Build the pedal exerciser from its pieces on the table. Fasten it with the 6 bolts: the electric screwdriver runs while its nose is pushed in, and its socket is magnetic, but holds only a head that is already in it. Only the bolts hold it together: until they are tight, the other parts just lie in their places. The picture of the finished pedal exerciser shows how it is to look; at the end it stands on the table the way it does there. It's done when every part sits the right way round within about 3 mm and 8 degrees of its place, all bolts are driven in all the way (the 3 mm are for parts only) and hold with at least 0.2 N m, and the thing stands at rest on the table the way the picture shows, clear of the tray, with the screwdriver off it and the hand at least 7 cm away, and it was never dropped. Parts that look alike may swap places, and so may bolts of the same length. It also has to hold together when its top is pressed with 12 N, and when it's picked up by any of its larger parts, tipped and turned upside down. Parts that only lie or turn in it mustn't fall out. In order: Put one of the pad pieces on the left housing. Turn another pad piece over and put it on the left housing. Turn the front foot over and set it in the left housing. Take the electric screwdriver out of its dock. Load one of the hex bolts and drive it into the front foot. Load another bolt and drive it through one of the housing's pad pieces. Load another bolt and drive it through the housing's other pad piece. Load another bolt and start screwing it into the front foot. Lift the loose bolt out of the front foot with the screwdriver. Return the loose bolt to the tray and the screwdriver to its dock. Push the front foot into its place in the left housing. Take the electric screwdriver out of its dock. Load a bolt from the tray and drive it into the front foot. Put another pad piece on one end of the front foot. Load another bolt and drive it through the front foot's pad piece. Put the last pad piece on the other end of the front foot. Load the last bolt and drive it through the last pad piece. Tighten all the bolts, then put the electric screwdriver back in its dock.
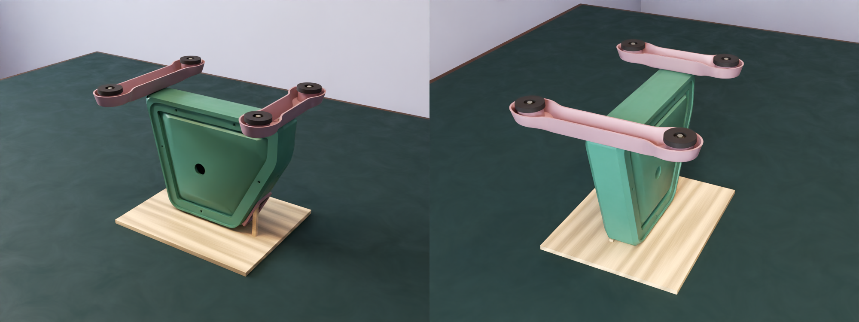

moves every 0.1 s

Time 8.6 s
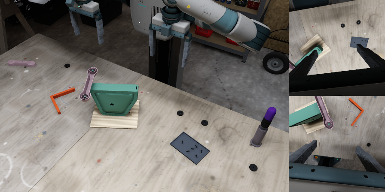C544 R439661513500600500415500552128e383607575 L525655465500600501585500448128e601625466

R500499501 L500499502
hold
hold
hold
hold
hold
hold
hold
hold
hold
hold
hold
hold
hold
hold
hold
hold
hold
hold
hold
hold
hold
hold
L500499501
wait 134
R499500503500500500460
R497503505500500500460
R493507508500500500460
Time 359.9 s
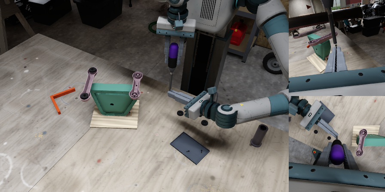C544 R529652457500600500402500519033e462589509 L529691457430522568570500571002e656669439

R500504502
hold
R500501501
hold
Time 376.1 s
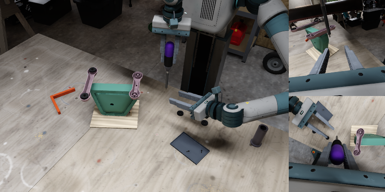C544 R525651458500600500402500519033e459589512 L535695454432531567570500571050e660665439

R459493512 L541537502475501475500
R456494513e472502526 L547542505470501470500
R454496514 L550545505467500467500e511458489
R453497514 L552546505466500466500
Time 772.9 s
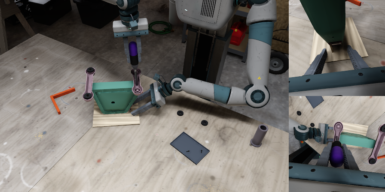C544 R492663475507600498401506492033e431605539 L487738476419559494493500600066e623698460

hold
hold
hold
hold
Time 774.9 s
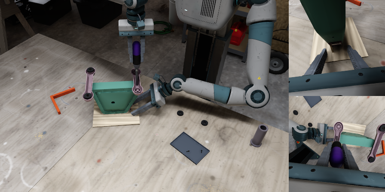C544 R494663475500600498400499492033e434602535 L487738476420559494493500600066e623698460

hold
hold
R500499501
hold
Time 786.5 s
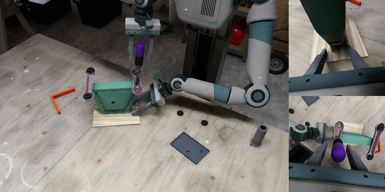C544 R497663476492600497401491492062e437599531 L487738476419559494493500600066e623698460

hold
hold
hold
hold
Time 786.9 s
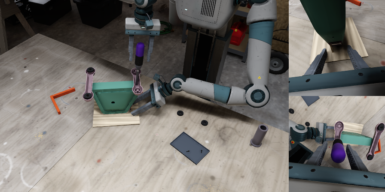C544 R497663476492600497401491492062e437599531 L487738476419559494493500600066e623698460

hold
hold
hold
hold
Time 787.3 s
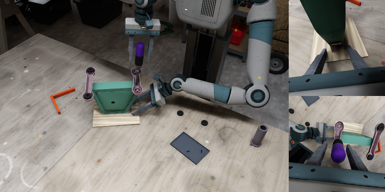C544 R497663476492600497401491492062e437599531 L487738476419559494493500600066e623698460

hold
hold
hold
hold
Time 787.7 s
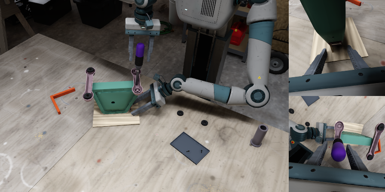C544 R497663476492600497401491492062e437599531 L487738476419559494493500600066e623698460

hold
hold
hold
hold
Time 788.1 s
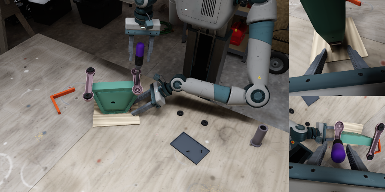C544 R497663476492600497401491492062e437599531 L487738476419559494493500600066e623698460

hold
hold
hold
hold
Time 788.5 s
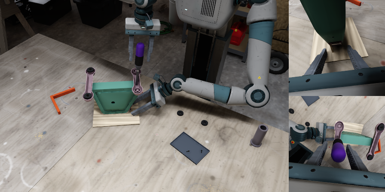C544 R497663476492600497401491492062e437599531 L487738476419559494493500600066e623698460

hold
hold
hold
hold
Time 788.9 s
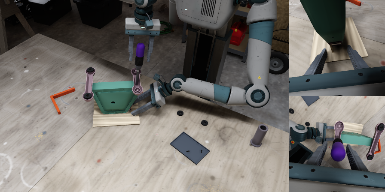C544 R497663476492600497401491492062e437599531 L487738476419559494493500600066e623698460

hold
hold
hold
hold
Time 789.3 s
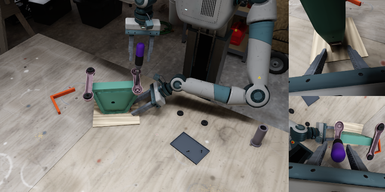C544 R497663476492600497401491492062e437599531 L487738476419559494493500600066e623698460

hold
hold
hold
hold
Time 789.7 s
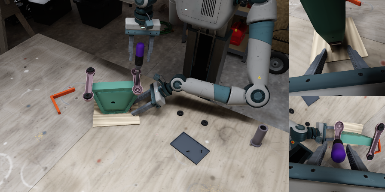C544 R497663476492600497401491492062e437599531 L487738476419559494493500600066e623698460

hold
hold
hold
hold
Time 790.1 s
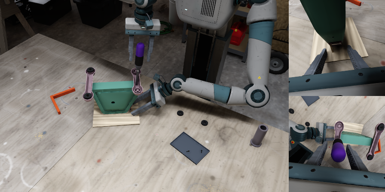C544 R497663476492600497401491492062e437599531 L487738476419559494493500600066e623698460

hold
hold
hold
hold
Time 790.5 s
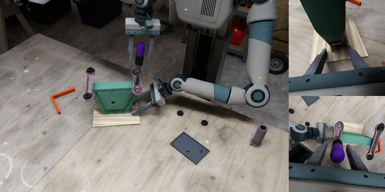C544 R497663476492600497401491492062e437599531 L487738476419559494493500600066e623698460

hold
hold
hold
hold
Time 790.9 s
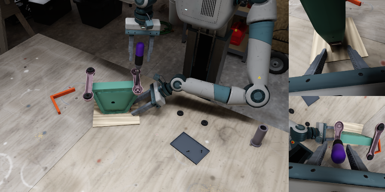C544 R497663476492600497401491492062e437599531 L487738476419559494493500600066e623698460

hold
hold
hold
hold
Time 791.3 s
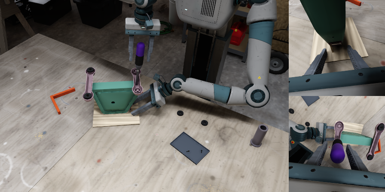C544 R497663476492600497401491492062e437599531 L487738476419559494493500600066e623698460

hold
hold
hold
hold
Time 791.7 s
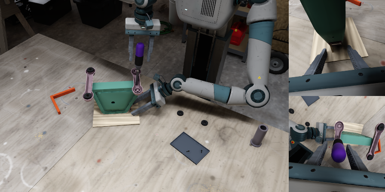C544 R497663476492600497401491492062e437599531 L487738476419559494493500600066e623698460

hold
hold
hold
hold
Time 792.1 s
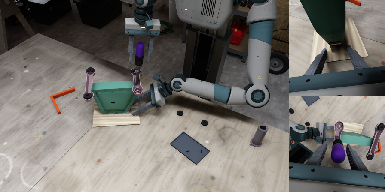C544 R497663476492600497401491492062e437599531 L487738476419559494493500600066e623698460

hold
hold
hold
hold
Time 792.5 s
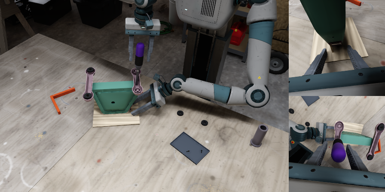C544 R497663476492600497401491492062e437599531 L487738476419559494493500600066e623698460

hold
hold
hold
hold
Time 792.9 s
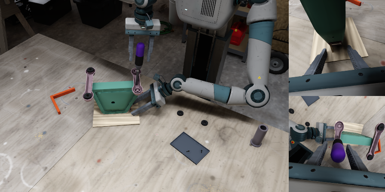C544 R497663476492600497401491492062e437599531 L487738476419559494493500600066e623698460

hold
hold
hold
hold
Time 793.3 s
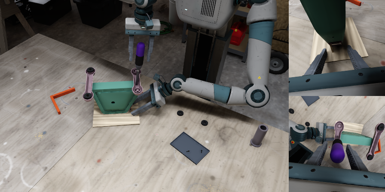C544 R497663476492600497401491492062e437599531 L487738476419559494493500600066e623698460

hold
hold
hold
hold
